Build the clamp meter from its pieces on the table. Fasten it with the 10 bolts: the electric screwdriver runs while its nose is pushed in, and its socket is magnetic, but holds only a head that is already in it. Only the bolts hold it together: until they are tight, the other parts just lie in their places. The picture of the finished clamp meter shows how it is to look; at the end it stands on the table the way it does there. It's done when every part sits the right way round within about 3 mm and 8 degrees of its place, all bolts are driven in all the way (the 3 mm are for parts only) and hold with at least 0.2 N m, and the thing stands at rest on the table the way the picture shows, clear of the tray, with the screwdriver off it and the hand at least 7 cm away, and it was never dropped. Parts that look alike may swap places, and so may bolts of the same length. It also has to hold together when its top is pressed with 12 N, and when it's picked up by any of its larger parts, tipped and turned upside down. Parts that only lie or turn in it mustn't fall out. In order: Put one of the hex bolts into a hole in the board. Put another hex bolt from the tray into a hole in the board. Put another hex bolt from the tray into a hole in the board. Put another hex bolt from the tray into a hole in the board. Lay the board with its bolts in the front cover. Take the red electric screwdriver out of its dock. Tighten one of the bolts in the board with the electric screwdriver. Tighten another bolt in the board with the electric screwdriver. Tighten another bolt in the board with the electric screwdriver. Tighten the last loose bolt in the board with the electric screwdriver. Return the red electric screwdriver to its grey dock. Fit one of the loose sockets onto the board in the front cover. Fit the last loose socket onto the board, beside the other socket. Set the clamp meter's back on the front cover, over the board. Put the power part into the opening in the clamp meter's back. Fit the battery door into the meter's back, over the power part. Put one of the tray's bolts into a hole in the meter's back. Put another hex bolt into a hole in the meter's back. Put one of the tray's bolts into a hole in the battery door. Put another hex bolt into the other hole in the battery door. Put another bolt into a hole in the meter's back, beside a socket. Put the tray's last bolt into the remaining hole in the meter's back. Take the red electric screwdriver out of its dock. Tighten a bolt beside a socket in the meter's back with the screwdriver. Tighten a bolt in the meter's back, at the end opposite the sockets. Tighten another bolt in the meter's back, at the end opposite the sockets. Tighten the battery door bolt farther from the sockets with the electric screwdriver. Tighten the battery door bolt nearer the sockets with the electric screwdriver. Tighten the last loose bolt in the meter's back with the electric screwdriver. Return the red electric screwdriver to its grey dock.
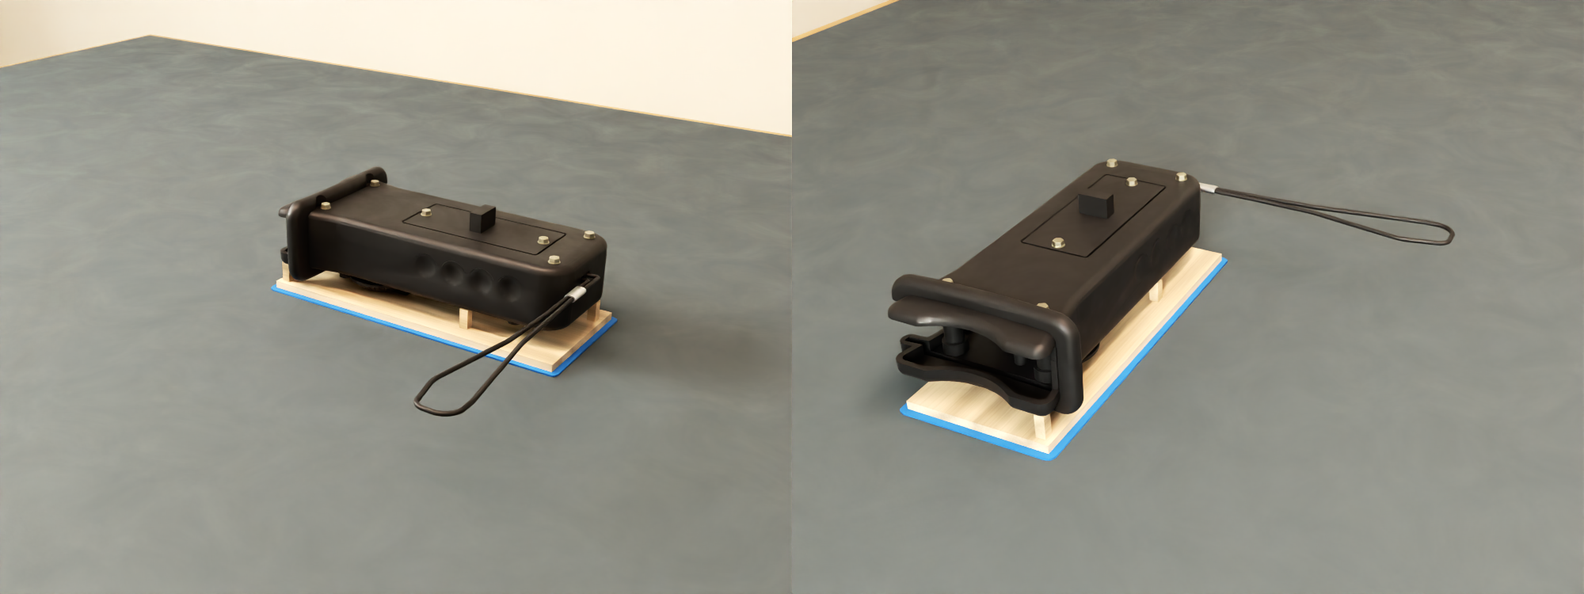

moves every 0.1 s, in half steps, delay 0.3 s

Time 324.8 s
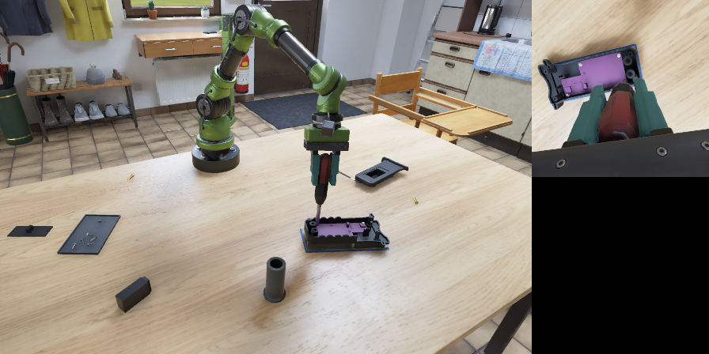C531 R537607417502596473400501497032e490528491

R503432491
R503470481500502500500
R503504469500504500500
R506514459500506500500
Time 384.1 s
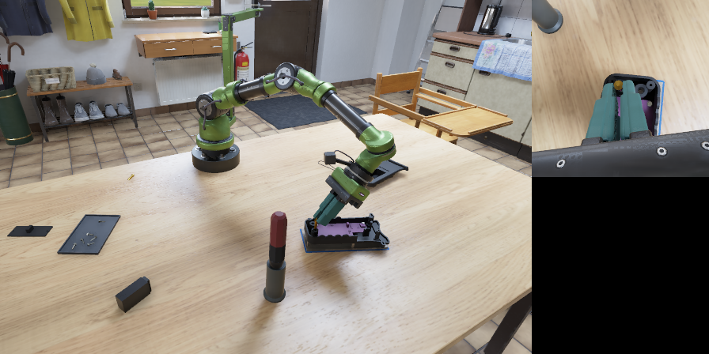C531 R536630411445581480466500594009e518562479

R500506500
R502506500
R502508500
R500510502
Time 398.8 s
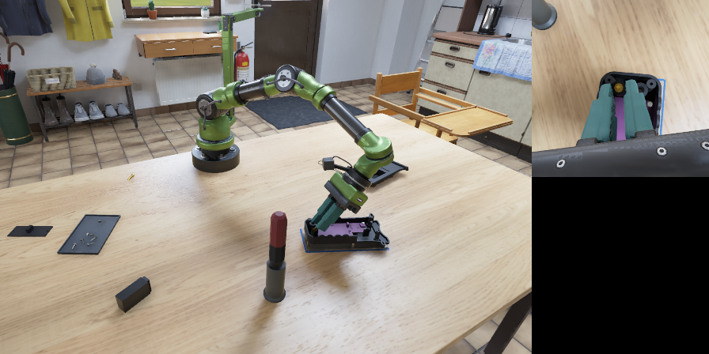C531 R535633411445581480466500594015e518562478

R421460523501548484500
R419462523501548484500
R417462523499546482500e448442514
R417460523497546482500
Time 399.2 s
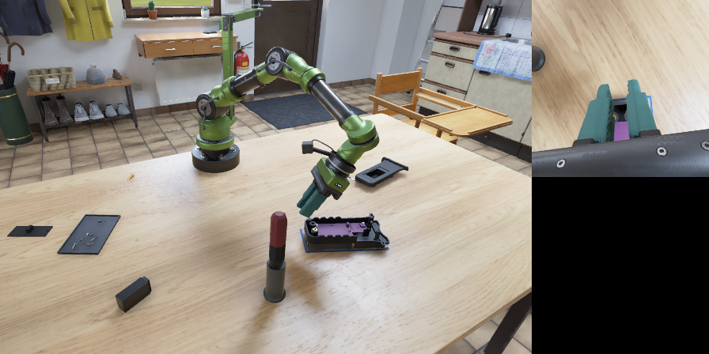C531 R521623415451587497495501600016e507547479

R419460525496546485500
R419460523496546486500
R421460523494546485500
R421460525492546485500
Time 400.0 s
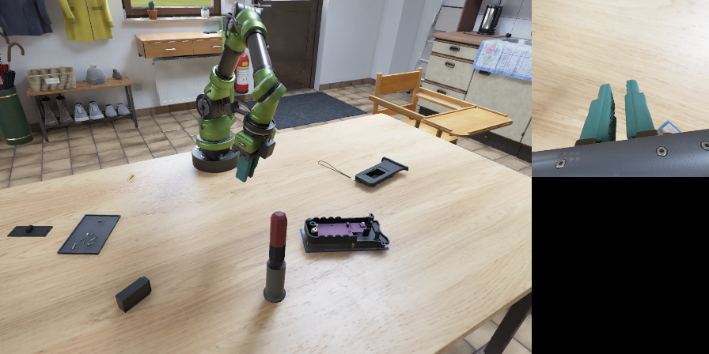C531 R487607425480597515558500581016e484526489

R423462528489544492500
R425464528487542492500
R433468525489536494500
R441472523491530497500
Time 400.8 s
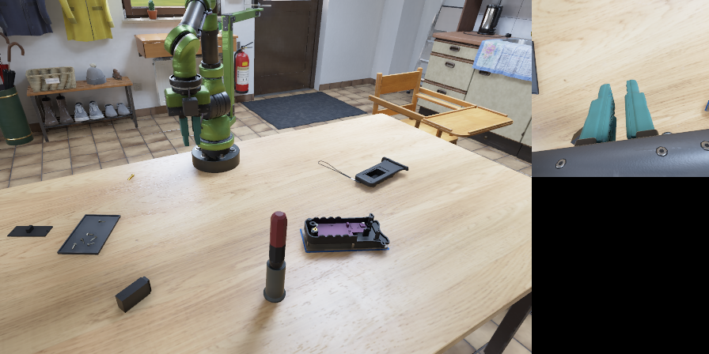C531 R455591437500600503595500532016e457517511

hold
hold
hold
hold
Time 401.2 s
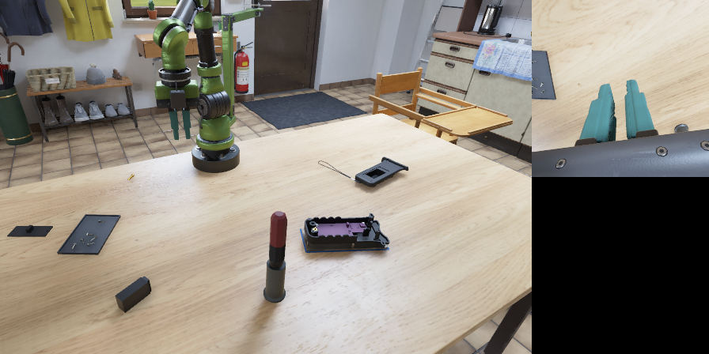C531 R450589438500600500597500524016e453517515

hold
R502502500
R502506500502500500500
R500508500504500499500
R498508500504500497500e500500490
R500510500504500497500
R502512500504500499500
R498512500504500499500e506500489
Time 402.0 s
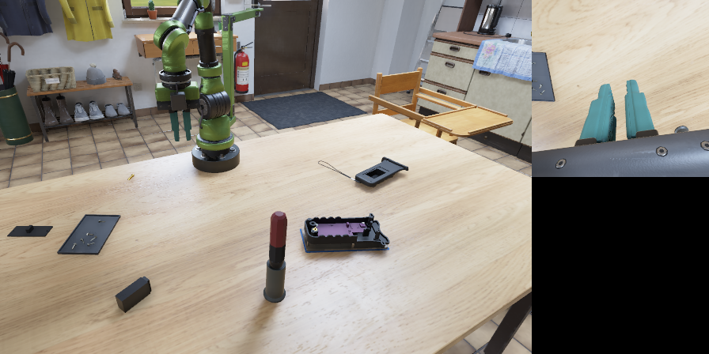C531 R451590438500600502597499524016e454516513

R500510500504500499500
R502508500
hold
R498502500502500502500
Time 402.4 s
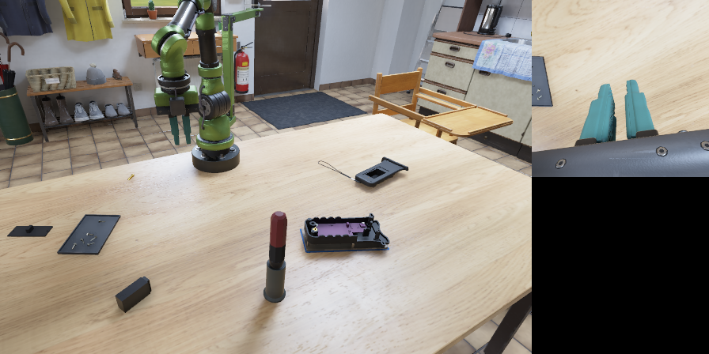C531 R450593438502600505597497524016e455517511

Re521500495
R500498500498502500500e522500501
R502494500496500501500e521500507
R500490500496500501500e518500509
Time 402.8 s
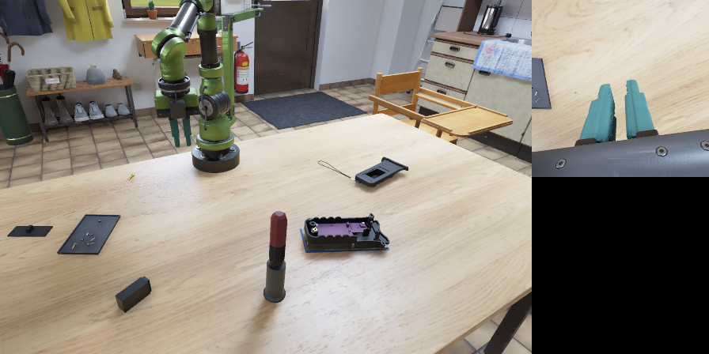C531 R450594438501600506597497524016e458517510

R500490500496500501500e513500508
R498490500496500501500
R500490500496500501500e509500509
R500490500496500501500
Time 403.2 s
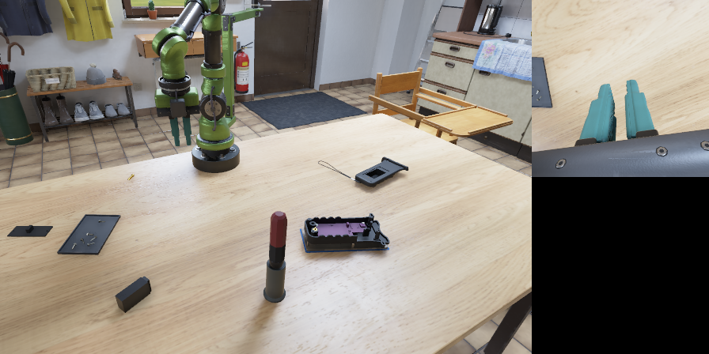C531 R451593438501600505597498524016e462517510

R500492500496500501500e503500508
R498494500
hold
R500498500
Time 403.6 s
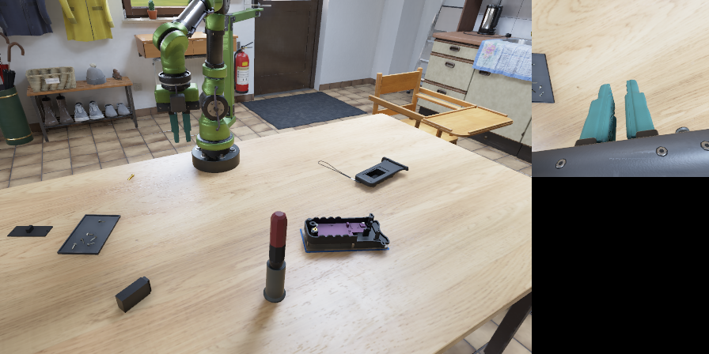C531 R451591438501600501597499524016e465517512

hold
hold
hold
hold
hold
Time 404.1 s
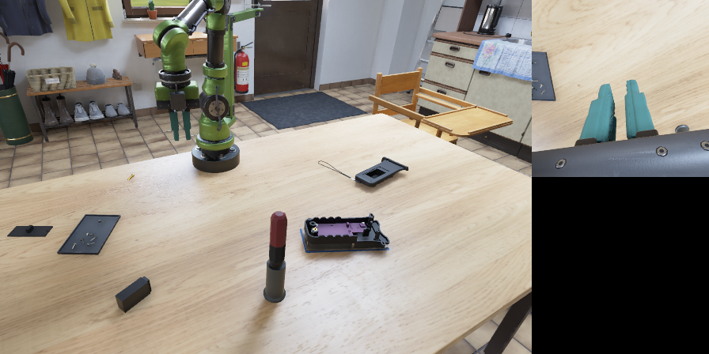C531 R450590438500600501597499524016e465517513

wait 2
R494504501
R483510505502502502500
R469520507507504503500
R455530511511506506500
R442536517513508508500
R428540521513512508500
R421542527511514508500
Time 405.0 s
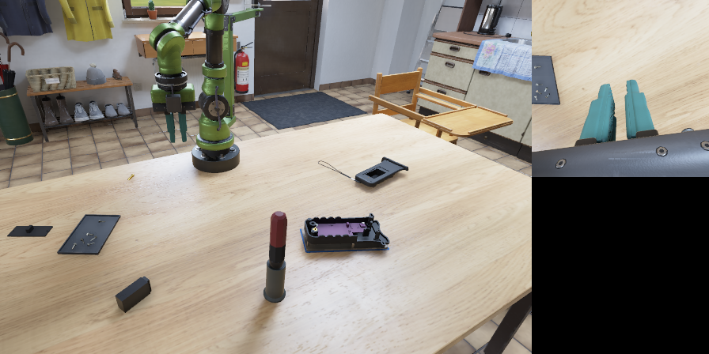C531 R447592439499600503597500522016e462517512

R422544532511514508500
R425544536509514507500
R428546542509514505500
R430546543507514505500e454510501
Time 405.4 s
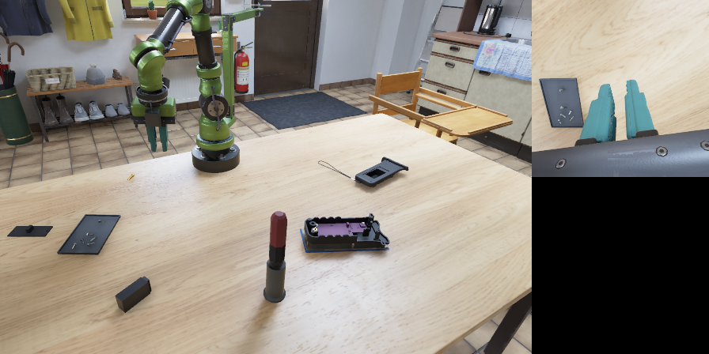C531 R432601444494599513599504514016e451517508

R430546545505514503500
R433546549502514502500e455512511
R440546554502516498500
R444546555499516496500
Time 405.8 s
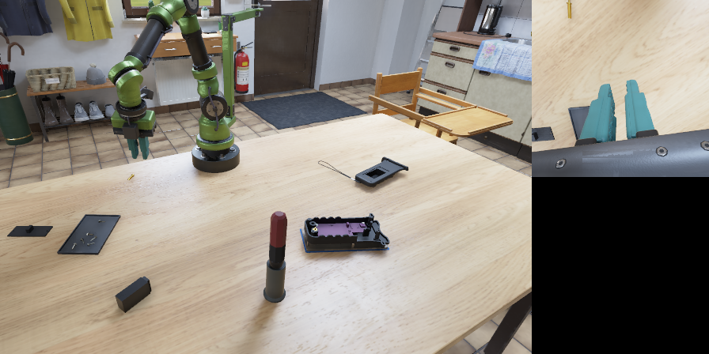C531 R415611453492598521600507504016e441519507

R446546557497514494500e456516529
R450544552495512493500
R456542543493512493500
R468538531493510495500
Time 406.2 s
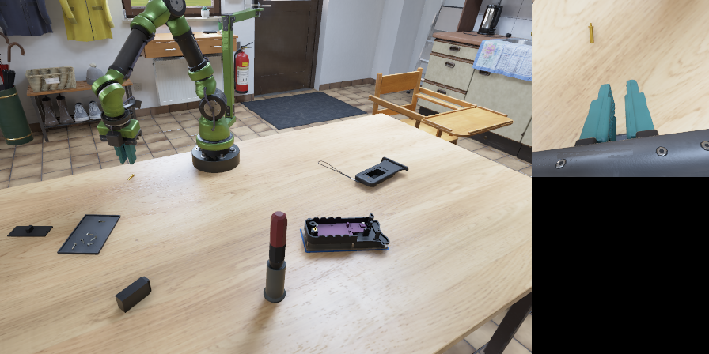C531 R400623466497597522599505491016e428523512

R482534517
R491528507e471516511
R496514503500500500500
hold
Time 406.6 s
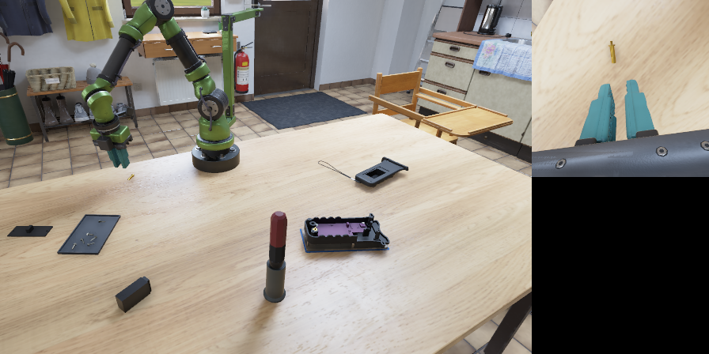C531 R392631474503598518599500483016e422526516

hold
hold
hold
hold
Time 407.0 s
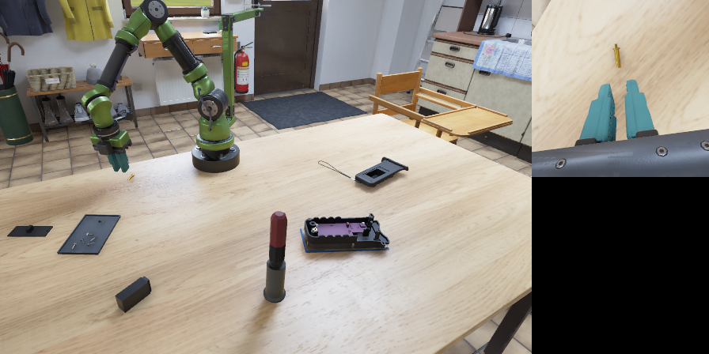C531 R391635475504598517598499482016e418528517

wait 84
R502500500493500497500
R502500502483502495500
R503500504473504494500
R505500505464504491500
R507500505454504489500
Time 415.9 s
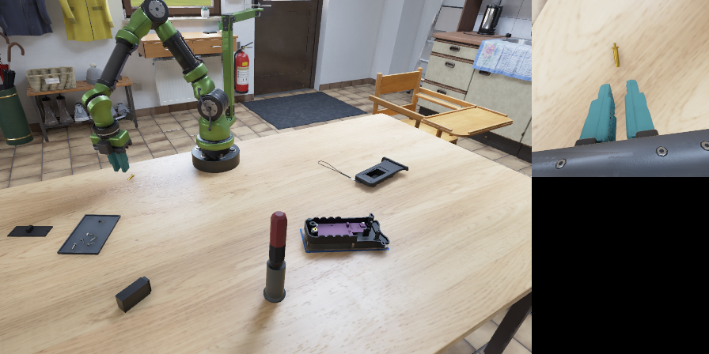C531 R391635475506599511598496482016e418527520

R507500505448506488500
R506498509444510491500
R504494514441512495500
R501492520442514505500
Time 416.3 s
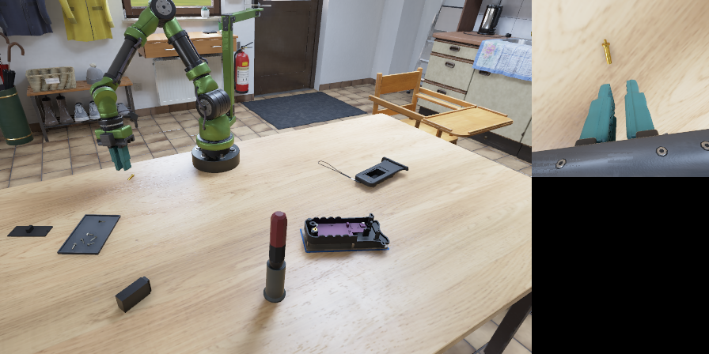C531 R393635476513597478597483482016e421529537

R498490525446518517500
R496490527455516525500
R498494525466512532500
R499508518480508527500
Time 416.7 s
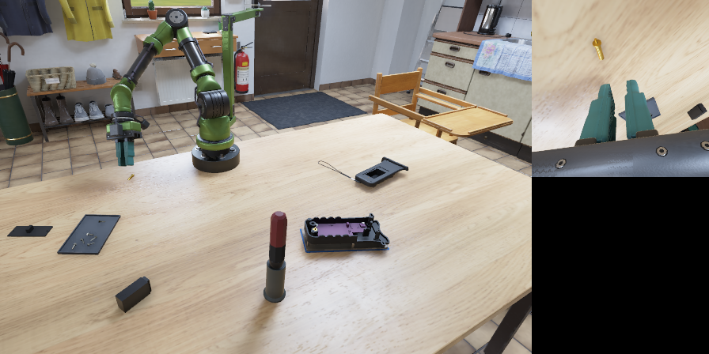C531 R393633479508581442596477481016e424539560

R500522512490504516500
R499530506495500507500
R500532502
R500522502
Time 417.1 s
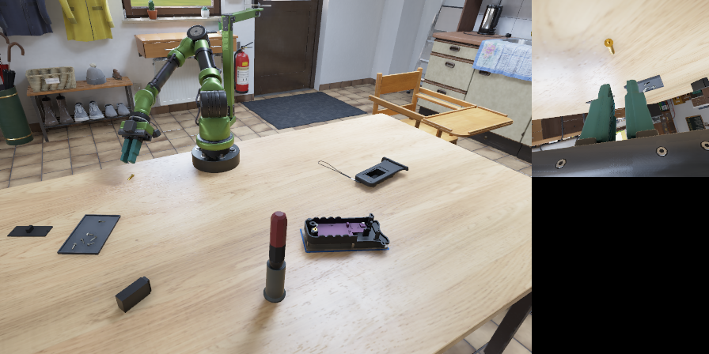C531 R393634484487565425597492477016e438554580

hold
R500502500
hold
hold
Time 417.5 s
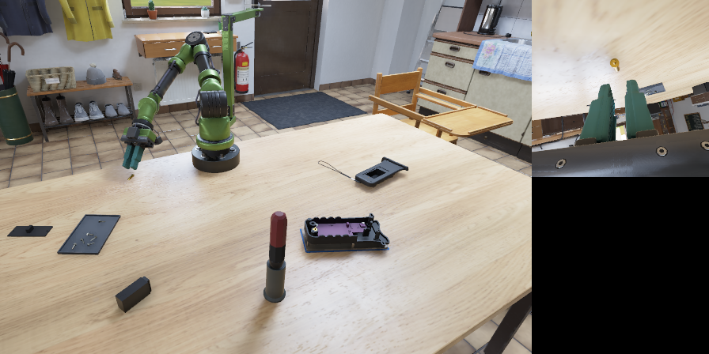C531 R393639484486563424597494477016e436559582

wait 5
R500502500
R500510500
R502518500
R502522500500502500500
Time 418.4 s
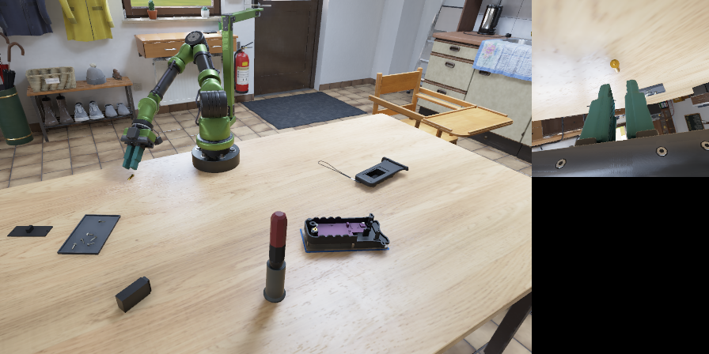C531 R393639484486564424597494477016e436559582

R500522500
R500518500
R500512500
hold
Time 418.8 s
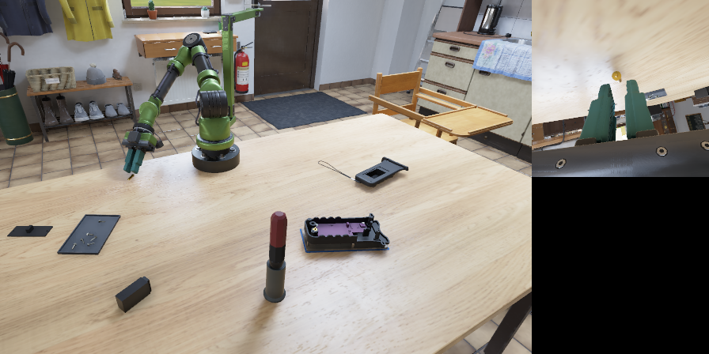C531 R393643484486564424597494476016e434561582

hold
hold
R500500500502500500484
hold
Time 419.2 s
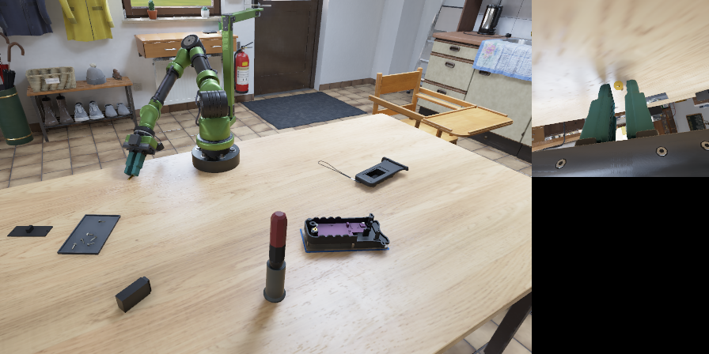C531 R393645484486564424597494476016e432562582

R500500500500500500500
hold
hold
hold
hold
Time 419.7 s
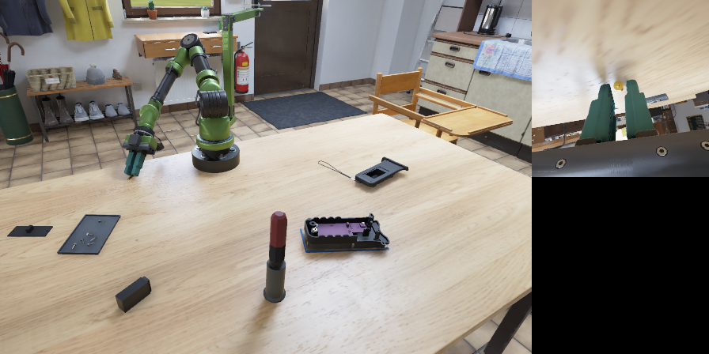C531 R393645484486564425597494476015e432562582

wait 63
R500492500
R502476498
R502462486505494503500
R500456464509486509500
R505452443514480514500
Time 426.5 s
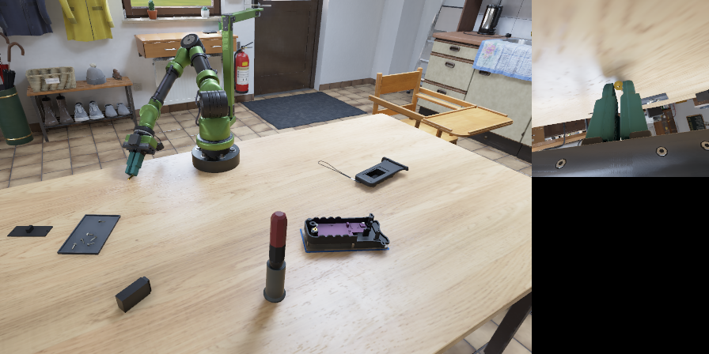C531 R393645484486564425597494476009e432561582

R515450429519476517500
R526450423521474519500
R537450425523474519500
R551450435523474519500
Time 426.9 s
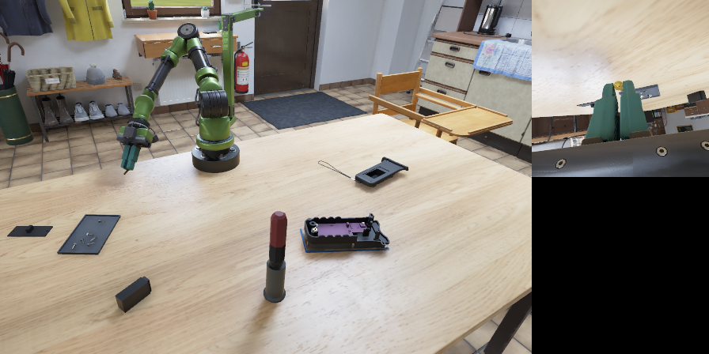C531 R393635477488569428599501485009e430549573

R564450445525476516500
R576454458526478512500
R584456471526478510500e551476476
R583454477528476508500e520494499
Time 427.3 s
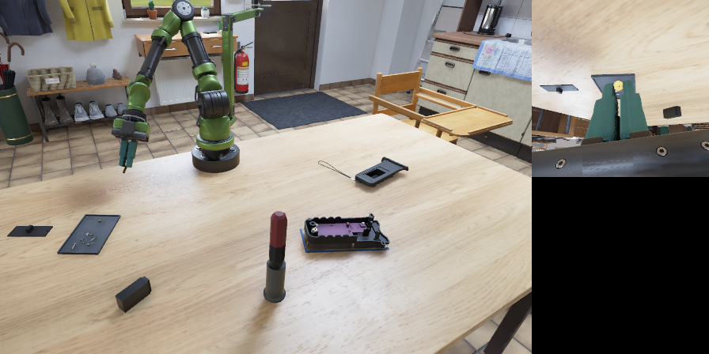C531 R401624461490580440598517506009e432529551

R577448478529476506500
R575442476529474502500
R576436478530472497500
R577434478530470497500
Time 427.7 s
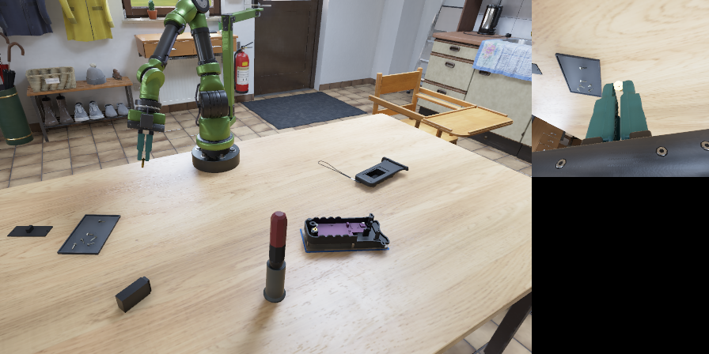C531 R419614454492590457594522527009e443522542

R577436478530470497500
R579446475530470499500
R582460471529468502500
R584478467525468506500
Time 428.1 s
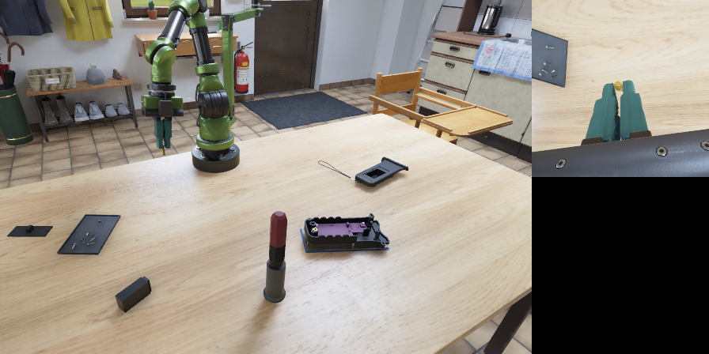C531 R436601449498597478585513551009e444520535

R584496465522472511500
R584514465516474512500
R581530463512474512500
R579538459510476513500
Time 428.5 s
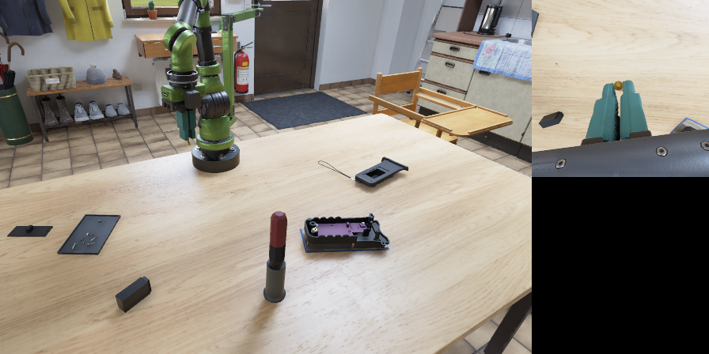C531 R455592442498600499570502571009e452517518

R578540457508476513500
R581538459506476513500
R581536461506476513500
R584536467506476515500
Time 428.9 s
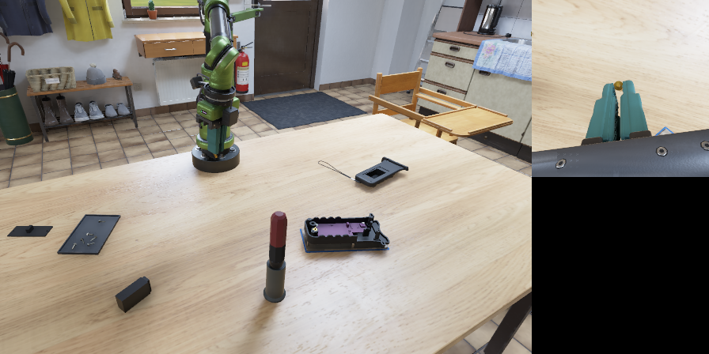C531 R473597434487599510555499583009e467518502

R587534476505474517500
R588534480505472517500
R586536480505474517500
R586536482503474518500
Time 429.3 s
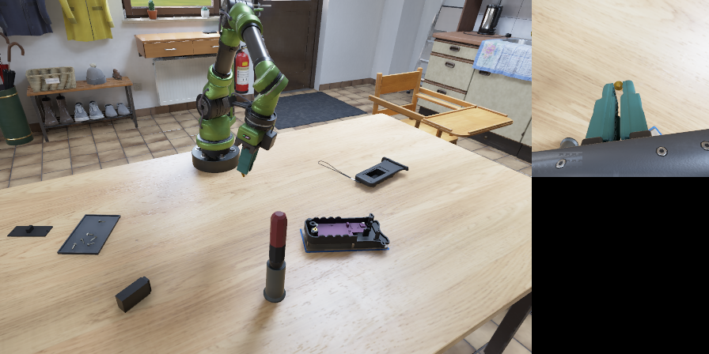C531 R492606426474596512539499592009e483526489

R586536482503472518500
R586536480503472518500
R586534480501472518500
R578536482499474518500
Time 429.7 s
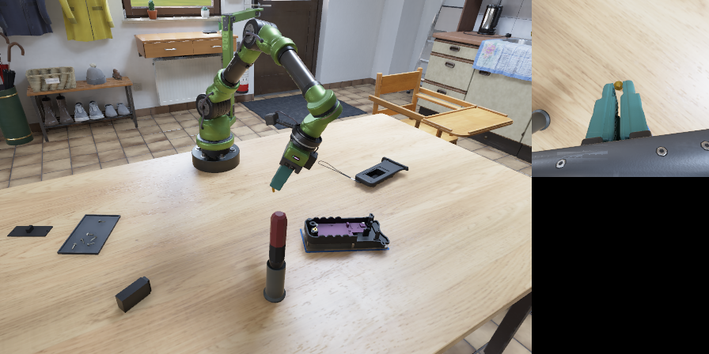C531 R514614421456590507516500599009e502541480

R562542484498480514500
R541544488499486508500
R517540493
R502528498
